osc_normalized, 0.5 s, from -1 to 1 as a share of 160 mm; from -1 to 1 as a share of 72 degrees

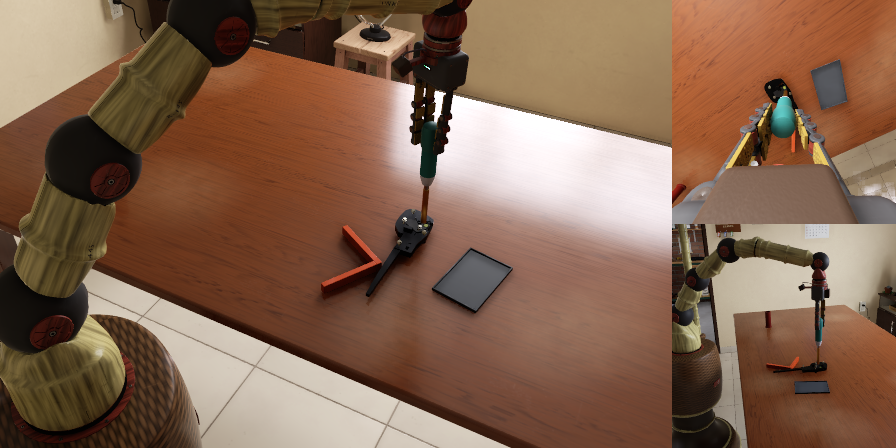R 755 48 244, 0 1 -100, 0 -100 -1, 36. Base. Camera 56 -720 901, 41 64 -65, 84 -54 0

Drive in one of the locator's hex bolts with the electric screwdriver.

[-0.020, -0.025, -0.010, 0.015, 0.006, 0.001, 0.69, 0.000, 0.000, 0.000]
